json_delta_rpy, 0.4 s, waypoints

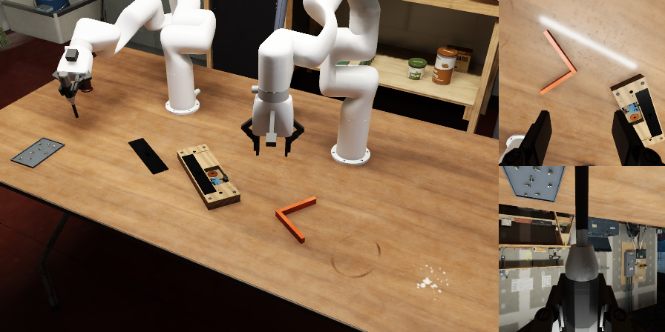R 395 -533 185, 84 36 -41, -40 92 -1, 30. L 468 245 244, 0 0 -100, 41 -91 0, 66. Camera 1548 773 1049, -71 -39 -58, -48 88 0

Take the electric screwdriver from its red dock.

{"right": {"position": {"x": 45.6, "y": 136.5, "z": 5.4}, "rotation": {"roll": 1.9, "pitch": -0.6, "yaw": 14.9}, "grip": 0.00}, "left": {"position": {"x": -14.5, "y": -137.1, "z": 44.0}, "rotation": {"roll": 0.1, "pitch": -0.2, "yaw": -21.6}, "grip": 0.68}}
